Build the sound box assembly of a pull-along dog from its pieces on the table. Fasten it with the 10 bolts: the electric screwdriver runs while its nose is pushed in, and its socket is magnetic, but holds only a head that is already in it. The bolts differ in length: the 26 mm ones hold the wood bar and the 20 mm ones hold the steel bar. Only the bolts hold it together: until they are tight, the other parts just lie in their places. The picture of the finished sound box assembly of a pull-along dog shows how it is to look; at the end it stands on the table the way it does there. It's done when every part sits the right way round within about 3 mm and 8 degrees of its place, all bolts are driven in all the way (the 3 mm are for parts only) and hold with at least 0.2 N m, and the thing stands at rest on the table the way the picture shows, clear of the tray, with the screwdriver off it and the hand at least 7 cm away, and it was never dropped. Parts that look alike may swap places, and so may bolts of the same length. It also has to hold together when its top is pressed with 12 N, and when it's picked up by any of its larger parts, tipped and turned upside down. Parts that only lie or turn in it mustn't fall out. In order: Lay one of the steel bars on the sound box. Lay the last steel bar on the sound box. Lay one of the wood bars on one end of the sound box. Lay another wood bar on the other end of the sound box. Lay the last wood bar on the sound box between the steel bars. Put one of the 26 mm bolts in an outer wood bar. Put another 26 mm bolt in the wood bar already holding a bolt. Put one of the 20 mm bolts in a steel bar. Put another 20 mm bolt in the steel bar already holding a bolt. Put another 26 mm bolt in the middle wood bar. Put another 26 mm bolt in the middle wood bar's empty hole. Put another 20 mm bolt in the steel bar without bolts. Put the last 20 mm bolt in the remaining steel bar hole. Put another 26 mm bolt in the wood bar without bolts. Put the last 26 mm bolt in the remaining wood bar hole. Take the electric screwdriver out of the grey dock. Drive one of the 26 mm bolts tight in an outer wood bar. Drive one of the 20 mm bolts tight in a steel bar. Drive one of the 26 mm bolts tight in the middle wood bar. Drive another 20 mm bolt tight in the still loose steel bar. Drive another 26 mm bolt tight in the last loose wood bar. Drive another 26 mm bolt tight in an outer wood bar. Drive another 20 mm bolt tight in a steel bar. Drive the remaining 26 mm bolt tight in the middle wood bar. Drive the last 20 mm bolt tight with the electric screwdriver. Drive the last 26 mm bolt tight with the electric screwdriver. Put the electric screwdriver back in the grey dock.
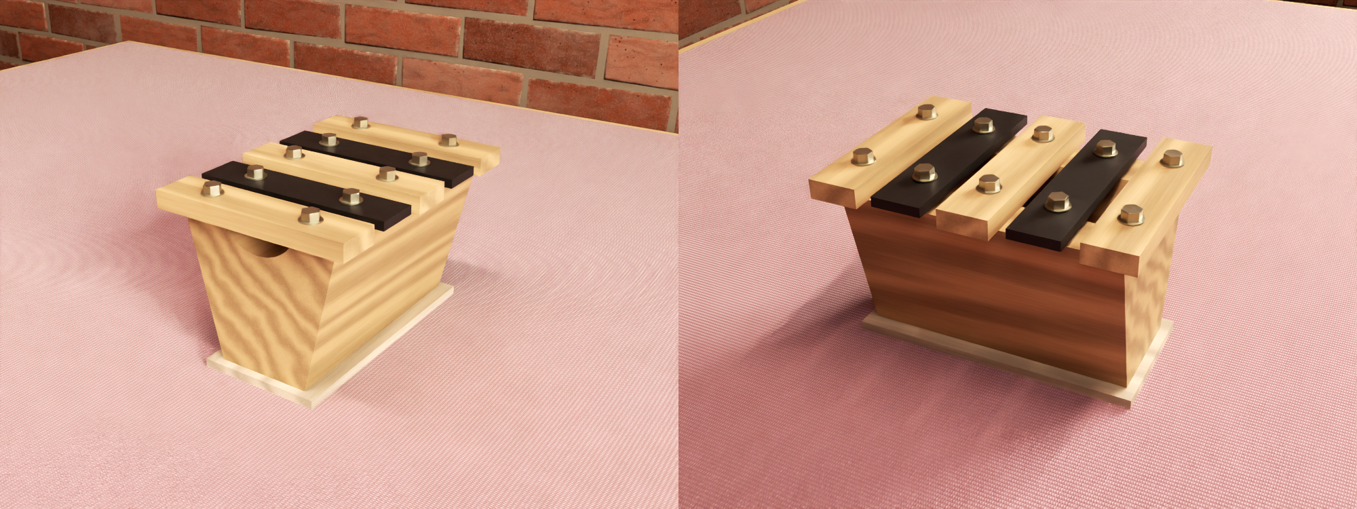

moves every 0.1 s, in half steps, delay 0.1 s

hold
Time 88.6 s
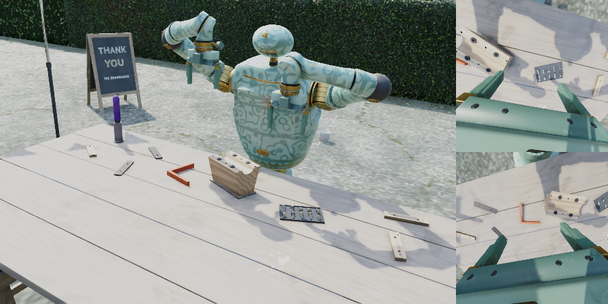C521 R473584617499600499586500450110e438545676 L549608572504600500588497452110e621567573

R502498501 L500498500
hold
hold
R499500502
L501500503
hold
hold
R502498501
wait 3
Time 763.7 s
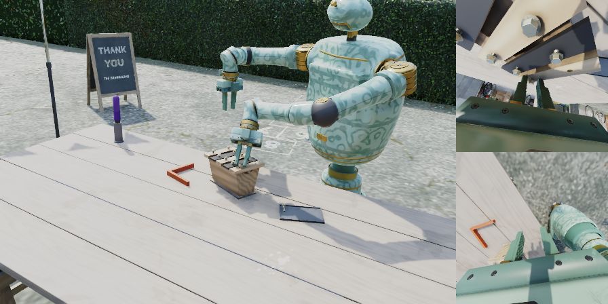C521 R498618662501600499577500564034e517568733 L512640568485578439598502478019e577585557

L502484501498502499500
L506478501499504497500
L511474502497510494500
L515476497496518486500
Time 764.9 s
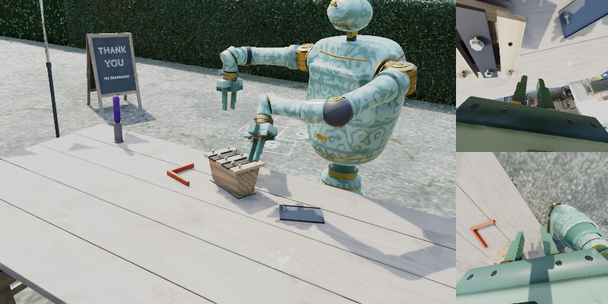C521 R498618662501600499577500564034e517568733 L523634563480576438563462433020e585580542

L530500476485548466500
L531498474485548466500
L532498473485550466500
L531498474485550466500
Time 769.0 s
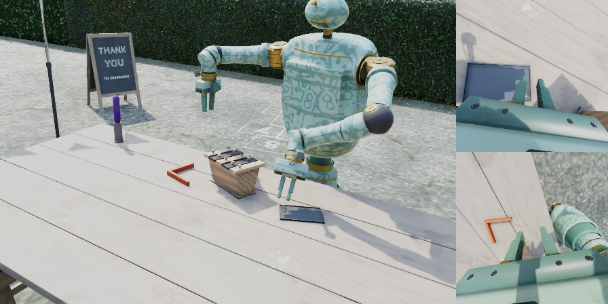C521 R471618650501600499558500582034e466568721 L551660547475574438404488525020e614583546

B519441566
B517446559
B514454550
L502500501 B511464539
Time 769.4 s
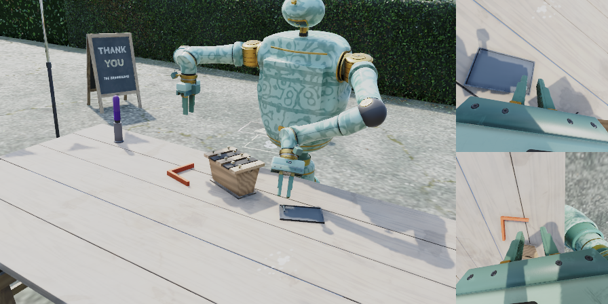C521 R454618637501600499542500591034e438568708 L552660551486574434401488506020e614583560

B507475527
B504487514
hold
hold
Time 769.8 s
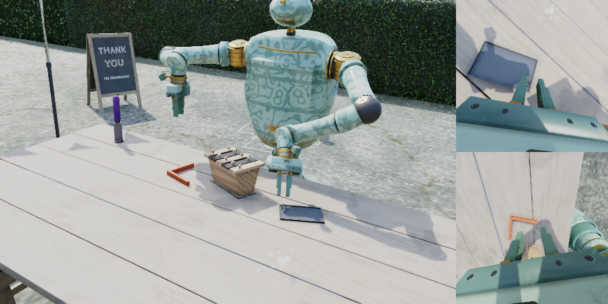C521 R449618631502600499535500594034e430568702 L552660552491574434401488500020e614583564

hold
hold
hold
hold
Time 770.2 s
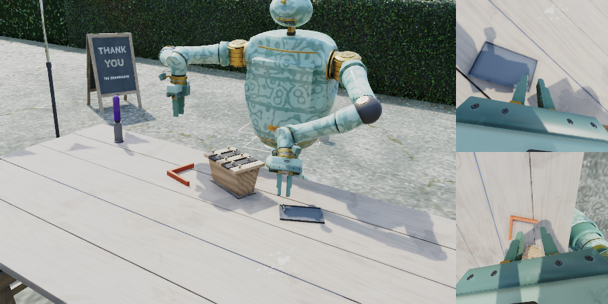C521 R449618632501600499536500593034e430568703 L552660552491574434401488500020e614583564

hold
hold
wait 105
L500502500
L501506498
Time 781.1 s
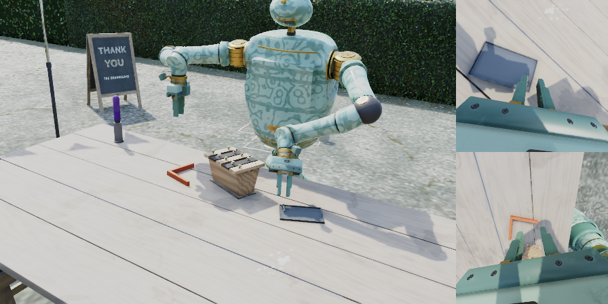C521 R449618631501600499536500593034e430568703 L552660552491574434401488500020e614583564

L504512498
L505518496
L503520495
L502516497
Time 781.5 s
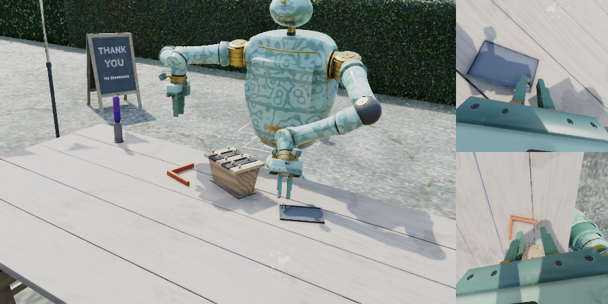C521 R449618631501600499536500593034e430568703 L552663551491574434401488500020e614584565

L502512497500498500500
hold
hold
hold
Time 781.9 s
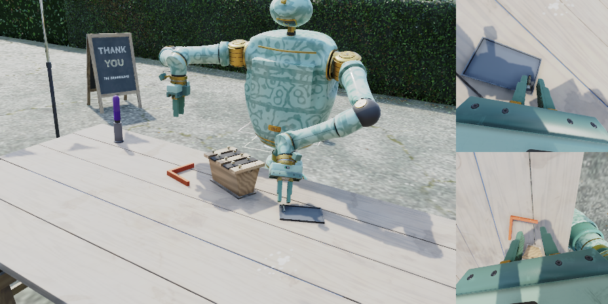C521 R449618631501600499536500593034e430568703 L553666551492574434401488499020e613586565

L502498501
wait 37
L501502503
L501504505
L501508505498502499500
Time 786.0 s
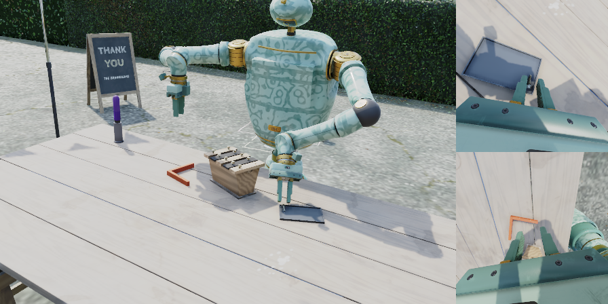C521 R449618631501600499536500593034e430568703 L553666551492574434401488499020e613586565

L501508503
L499508502
L500508500
L502510501
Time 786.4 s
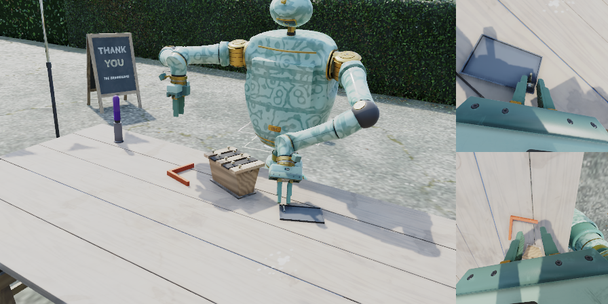C521 R449618631501600499536500593034e430568703 L553668551491574433401488500020e613587566

L502510501
L502508501
L502504501
hold
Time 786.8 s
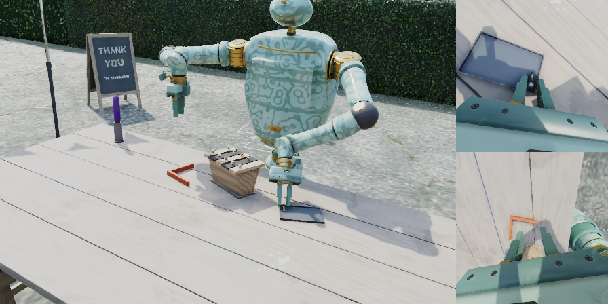C521 R449618631501600499536500593034e430568703 L553670551491574433401488500020e613588566

L502500501500500500479
hold
hold
hold
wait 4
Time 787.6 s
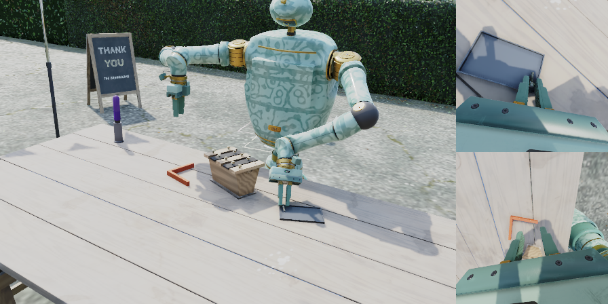C521 R449618631501600499536500593034e430568703 L553670552491574433401488500013e613589566

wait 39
L500498500
L500492500
L499484502499498502500
L501474503500494504500
L501464503501490510500
L498456503503484518500
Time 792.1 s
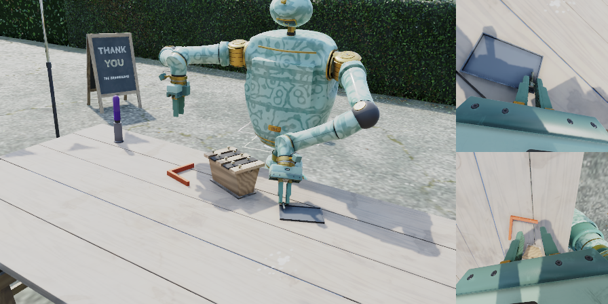C521 R449618631501600499536500593034e430568703 L553666552491574433401486497013e614587565

L494454506504476525500
L493450505504468533500
L491450507506462538500e515488497
L490452508508458542500
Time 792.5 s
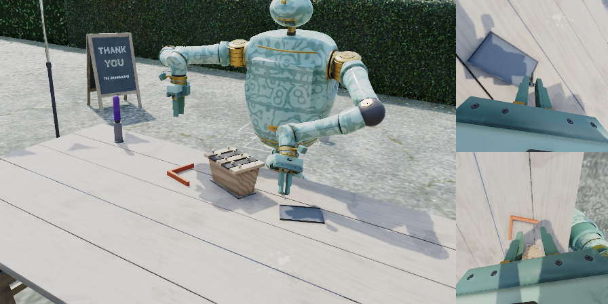C521 R449618631501600499536500593034e430568703 L551656553489574434408466478013e619584565

L488454512508458542500
L489454515510456543500
L487452514510456543500
L488452512510456543500
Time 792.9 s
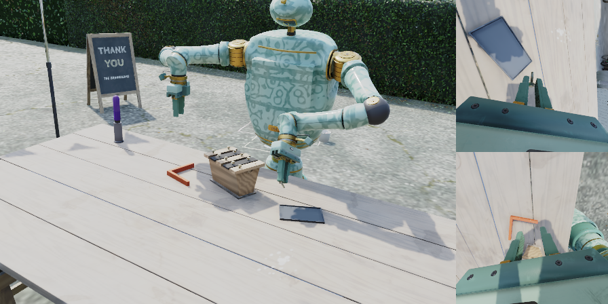C521 R449618631501600499536500593034e430568703 L549648555487574434430446453013e621584565

L491452511510458543500
L494452510511458541500
L491452511511458541500
L486460515512458539500
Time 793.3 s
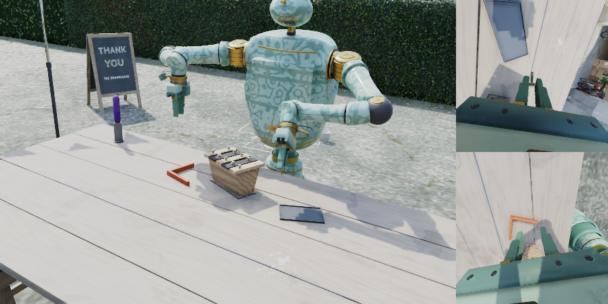C521 R449618631501600499536500593034e430568703 L547637558484575436468434432013e623583565

L482468519513458540500e488496497
L479476525513458540500
L477480531513458540500
L475490534514458539500
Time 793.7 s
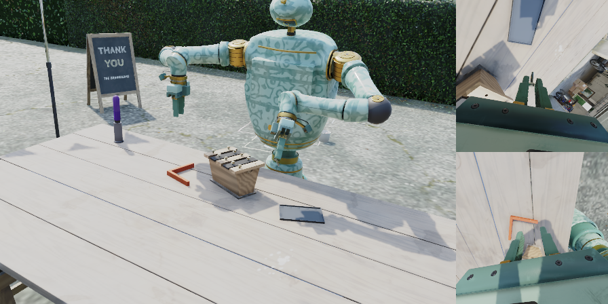C521 R449618631501600499536500593034e430568703 L542629562481576438515439422013e620584565

L470496536514460539500
L468500535515460537500
L469500537517460538500
L469500537517460538500
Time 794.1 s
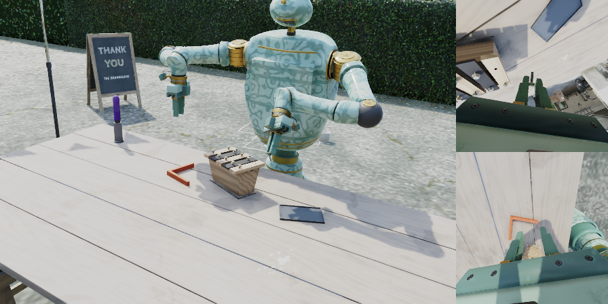C521 R449618631501600499536500593034e430568702 L536628569479577440549455425013e614587566

L469502537517460538500
L473506535515462537500
L476508532516466532500
L482514527513472526500
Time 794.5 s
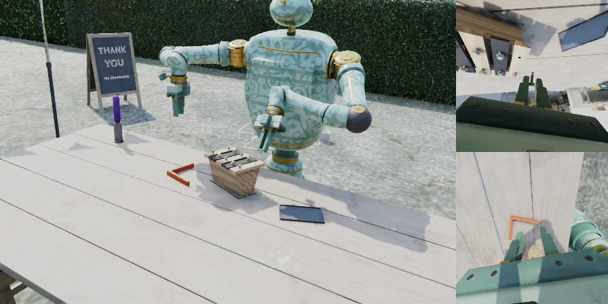C521 R449618631501600499536500593034e430568702 L529629577474578443580484442013e606595569

L487518518509480519500
L491522511505488512500
L494520506503494506500
L499516502
